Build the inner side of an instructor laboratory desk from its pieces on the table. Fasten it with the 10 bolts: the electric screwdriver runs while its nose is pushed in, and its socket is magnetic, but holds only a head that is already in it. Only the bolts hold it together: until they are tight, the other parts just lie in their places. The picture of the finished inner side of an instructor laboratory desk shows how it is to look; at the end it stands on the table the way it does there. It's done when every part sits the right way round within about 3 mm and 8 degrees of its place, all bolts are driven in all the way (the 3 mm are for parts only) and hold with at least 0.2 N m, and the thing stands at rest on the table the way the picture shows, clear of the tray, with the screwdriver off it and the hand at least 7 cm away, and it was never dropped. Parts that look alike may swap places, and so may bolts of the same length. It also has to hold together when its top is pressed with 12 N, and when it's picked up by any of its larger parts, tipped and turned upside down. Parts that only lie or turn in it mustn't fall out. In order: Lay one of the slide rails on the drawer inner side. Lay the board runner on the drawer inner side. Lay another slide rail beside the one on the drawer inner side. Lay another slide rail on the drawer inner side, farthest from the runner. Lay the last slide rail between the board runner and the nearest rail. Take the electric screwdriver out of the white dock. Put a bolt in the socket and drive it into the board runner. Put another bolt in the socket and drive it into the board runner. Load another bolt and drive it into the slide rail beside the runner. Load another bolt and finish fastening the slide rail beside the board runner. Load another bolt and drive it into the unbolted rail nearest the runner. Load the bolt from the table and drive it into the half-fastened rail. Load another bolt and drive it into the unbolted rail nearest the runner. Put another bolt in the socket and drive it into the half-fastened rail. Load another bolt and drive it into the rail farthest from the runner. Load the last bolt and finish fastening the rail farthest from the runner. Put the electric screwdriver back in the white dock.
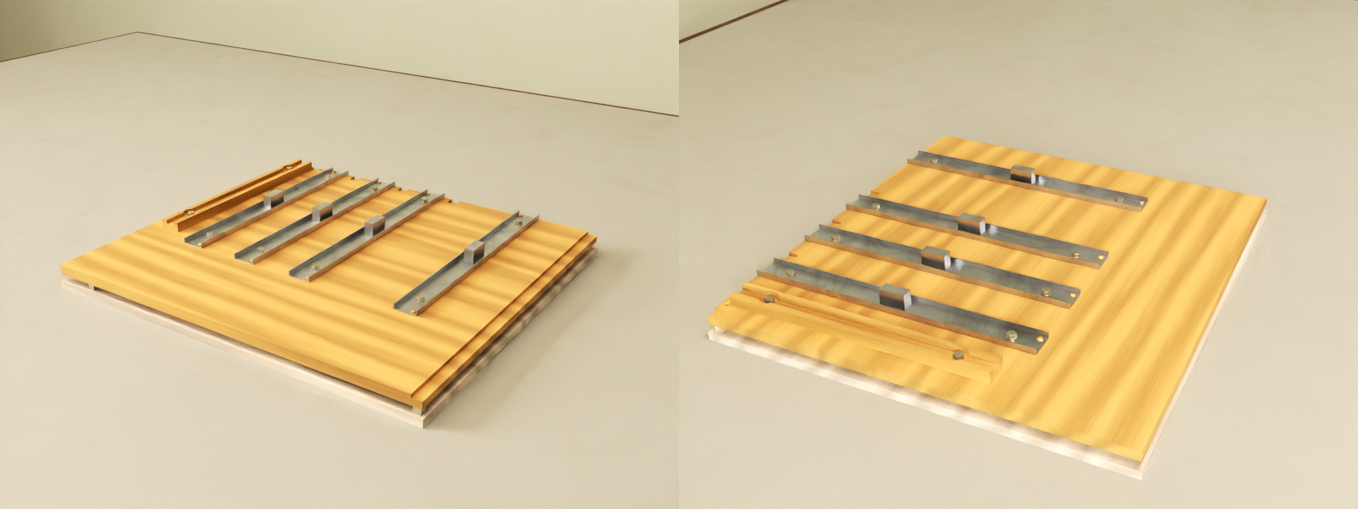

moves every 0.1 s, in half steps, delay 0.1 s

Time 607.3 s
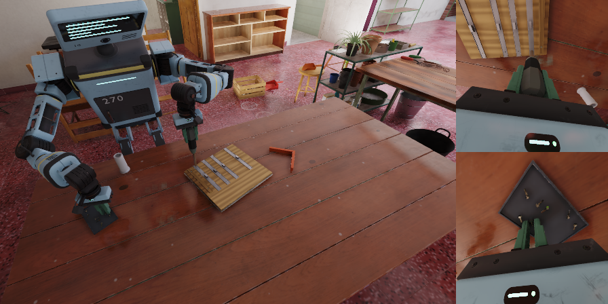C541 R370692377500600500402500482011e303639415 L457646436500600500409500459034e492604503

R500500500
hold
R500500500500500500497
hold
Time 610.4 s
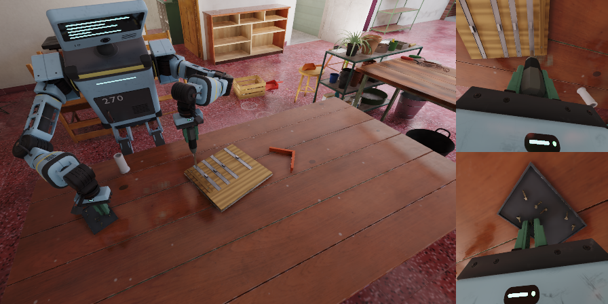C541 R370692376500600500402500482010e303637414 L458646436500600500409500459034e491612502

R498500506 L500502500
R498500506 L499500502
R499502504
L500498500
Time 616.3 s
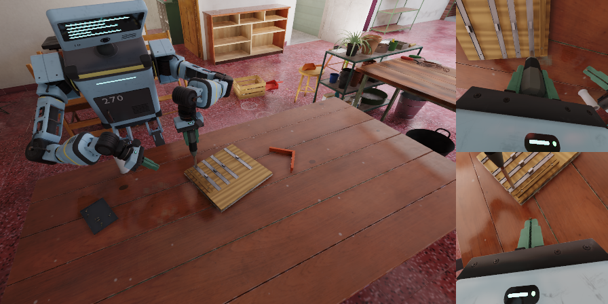C541 R420669417568572510516499401002e307644419 L458650435499600500409499459034e490614502

hold
R500500500 L502508501
hold
L500508500
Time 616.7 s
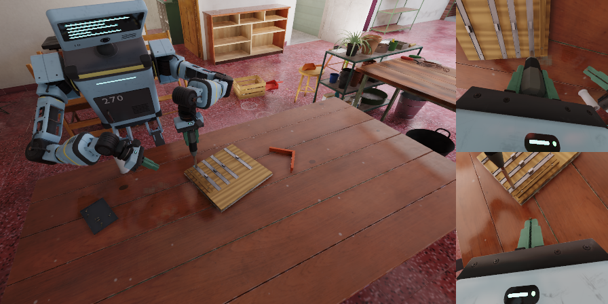C541 R420669417569572510516500401002e307645419 L458650435499600500409499459034e490614502

L500508500
hold
L502508501
hold
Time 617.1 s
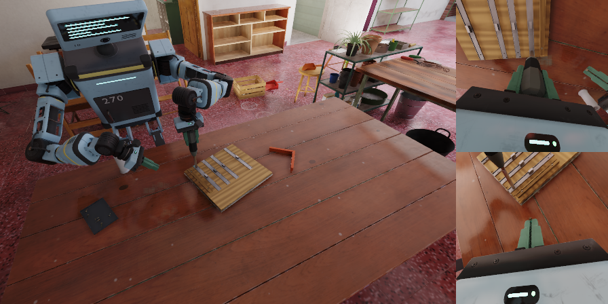C541 R420669417568572510515500401002e307645419 L457650435499600500409499459034e490614502

L500508500
hold
hold
hold
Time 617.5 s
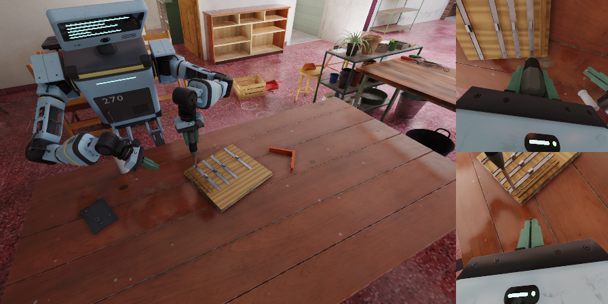C541 R420669417568572510515500401002e307645419 L458650435499600500409499459034e490615502

hold
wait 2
Le462600485
hold
hold
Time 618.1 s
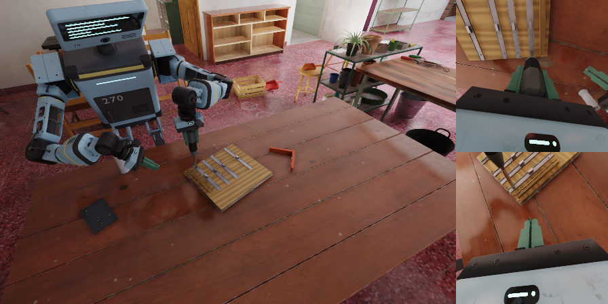C541 R420668417568572510515500401002e307644419 L457650435500600500408500460034e488620501

hold
hold
L500494503
L499478502e508476499
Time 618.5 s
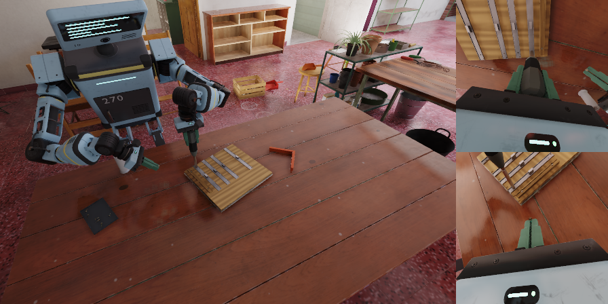C541 R420668417568572510515500401002e307645419 L458650436499600500409499459034e486627500

L497456498499504504500e514454498
Re502504504 L496434492498506513500e515440496
L493440483497508522500e513448499
L488460475494510530500e509466501
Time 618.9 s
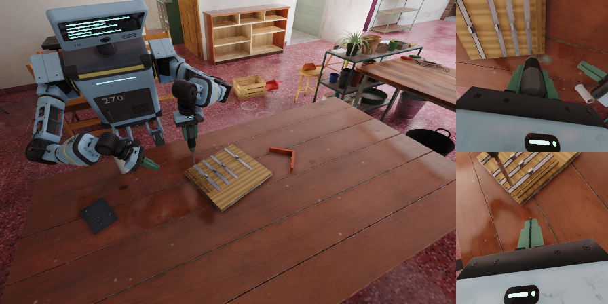C541 R420668416569572510515500401002e307645419 L457641435495600499408495461034e488618500

L487472474491512533500e508478503
L485476472490514532500e505484503
L487476474490512532500e503486502
L487478474490512532500
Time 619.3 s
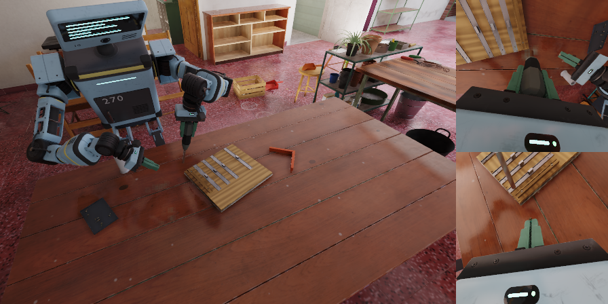C541 R420669416568572510515500401002e307645419 L454635429471596495409471471034e489612500

L488480475490512532500
L487480474488512531500
L489482478489510526500
L490484483492506521500
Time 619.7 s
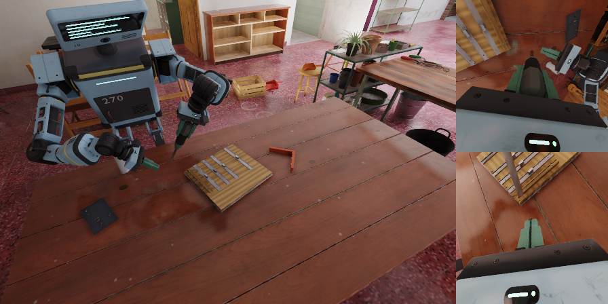C541 R420669416568572510515500401002e307645419 L451630423448585492417448482034e488613498

L494488491495504514500
hold
hold
hold
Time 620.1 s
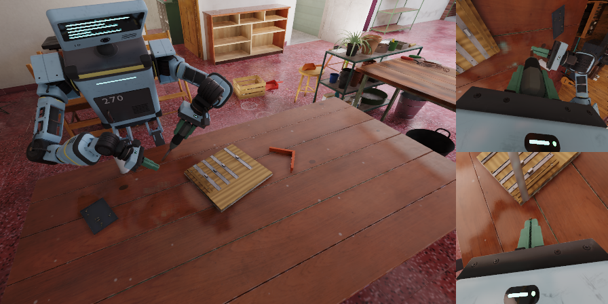C541 R420669416568572510515500401002e307645419 L450628421439579491422439487034e487615497

hold
hold
hold
hold
hold
hold
hold
hold
hold
hold
hold
hold
hold
hold
L500498500499500502500
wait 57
